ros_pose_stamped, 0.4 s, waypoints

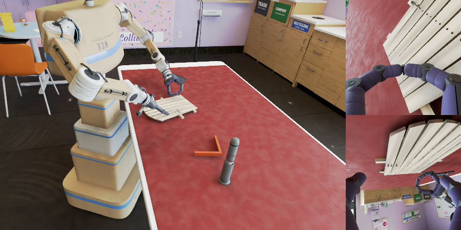R 392 -57 107, 24 72 -65, -87 45 18, 110, tips 0 -64 146, 0 63 147. L 443 208 55, 66 -53 -53, -72 -24 -65, 1, tips 0 9 130, 0 -9 131. Base. Camera 693 -1058 758, -18 81 -56, 97 25 6
right_pose: {position: {x: 0.3919, y: -0.0574, z: 0.1066}, orientation: {x: -0.438, y: 0.795, z: 0.286, w: 0.308}}
right_gripper: {position: 0.1099}
right_thumb: {thumb_x: 0.0000, thumb_y: -0.0636, thumb_z: 0.1461}
right_index: {index_x: 0.0000, index_y: 0.0629, index_z: 0.1466}
left_pose: {position: {x: 0.4429, y: 0.2085, z: 0.0551}, orientation: {x: -0.625, y: 0.613, z: -0.481, w: 0.046}}
left_gripper: {position: 0.0010}
left_thumb: {thumb_x: 0.0000, thumb_y: 0.0089, thumb_z: 0.1303}
left_index: {index_x: 0.0000, index_y: -0.0087, index_z: 0.1308}
base: {forward: 0.0000, left: 0.0000, turn_left: 0.000}

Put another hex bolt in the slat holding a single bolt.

right_thumb: {thumb_x: 0.0000, thumb_y: -0.0640, thumb_z: 0.1459}
right_index: {index_x: 0.0000, index_y: 0.0626, index_z: 0.1465}
left_pose: {position: {x: 0.4511, y: 0.1696, z: 0.0597}, orientation: {x: -0.675, y: 0.509, z: -0.533, w: -0.033}}
left_gripper: {position: 0.0000}
left_thumb: {thumb_x: 0.0000, thumb_y: 0.0048, thumb_z: 0.1280}
left_index: {index_x: 0.0000, index_y: -0.0020, index_z: 0.1272}
base: {forward: -0.0001, left: 0.0002, turn_left: 0.000}
